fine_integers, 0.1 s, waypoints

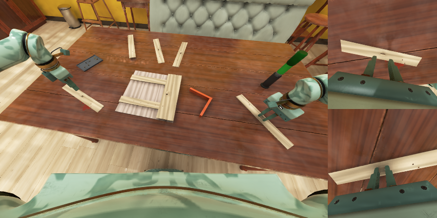R 411 -489 17, 0 0 -100, 91 42 0, 17. L 551 460 77, 0 0 -100, -54 -84 0, 34. Base. Head 0 60. Camera 175 0 499, 50 0 -87, 0 -100 0
41087,-48896,1728,-16934,-26398,-13,1687,55065,46015,7742,30156,-8776,47,3356,0,0,0,14,10457

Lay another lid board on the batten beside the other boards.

41128,-48526,3232,-16941,-26369,58,988,55008,45964,7767,30159,-8776,45,3356,0,13,-1,-95,10434
